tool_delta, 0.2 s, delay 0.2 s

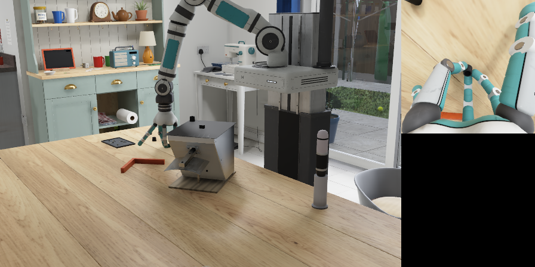R -162 554 2019, 0 100 0, 55 0 -83, 14, tips 0 -16 147, 110 -36 131, 8 11 147, -8 12 147, -110 -36 132. Base. Camera 571, -1 24 97, 100 2 0

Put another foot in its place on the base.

R500499493500500500486t500509495i490503508m495494496r505494496l510503508 B500500500
